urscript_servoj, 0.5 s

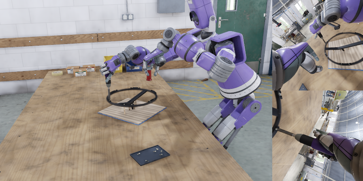R joints 100 -2 -50 64 13 -52 -41, 763 73 265, 86 -32 -39, 33 94 -5, 0, tips 66 95 79, 21 40 86, 5 31 74, -11 25 56. L joints 106 65 -49 121 76 -87 35, 493 229 281, 0 0 -100, -96 28 0, 11, tips 15 -28 125, 15 -65 125, 7 -43 74, -10 -40 66. Torso joints 363. Base. Camera 753 1546 646, -13 -94 -32, -99 15 -4
servoj([1.7386, -0.0342, -0.8787, 1.1160, 0.2265, -0.9047, -0.7225]) # right
rq_move(255) # right
set_thumb([0.066, 0.095, 0.079]) # right
set_index([0.021, 0.040, 0.086]) # right
set_middle([0.005, 0.031, 0.074]) # right
set_ring([-0.011, 0.025, 0.056]) # right
servoj([1.8514, 1.1400, -0.8593, 2.1120, 1.3322, -1.5098, 0.6085]) # left
rq_move(226) # left
set_thumb([0.015, -0.028, 0.125]) # left
set_index([0.015, -0.065, 0.125]) # left
set_middle([0.007, -0.043, 0.074]) # left
set_ring([-0.010, -0.040, 0.066]) # left
set_torso([0.363])
set_base([0.000, 0.000, 0.0000])

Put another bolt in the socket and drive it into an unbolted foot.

servoj([1.7325, -0.0341, -0.8793, 1.1150, 0.2257, -0.9026, -0.7208]) # right
set_thumb([0.064, 0.096, 0.080]) # right
set_index([0.021, 0.039, 0.079]) # right
set_middle([0.006, 0.034, 0.066]) # right
set_ring([-0.011, 0.029, 0.051]) # right
servoj([1.8513, 1.1404, -0.8591, 2.1132, 1.3323, -1.5099, 0.6091]) # left
